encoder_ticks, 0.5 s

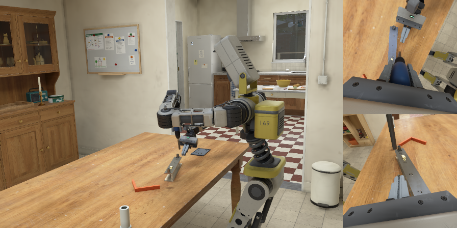R joints 70 42 -100 80 -34 47 -101, 459 -72 858, -7 84 -54, 99 14 9, 2. L joints 87 24 -75 95 -88 91 -9, 447 23 1031, 3 -23 -97, -98 -17 1, 37. Torso joints 423. Base. Camera -454 1612 1481, 50 -85 -19, -87 -50 -4
2849,2527,912,2963,1667,2580,900,2,3038,2326,1192,3132,1042,3080,1942,37,423,0,0,2048

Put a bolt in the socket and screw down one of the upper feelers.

2789,2482,963,2953,1732,2559,911,0,3038,2327,1192,3133,1043,3080,1943,27,423,0,0,2048
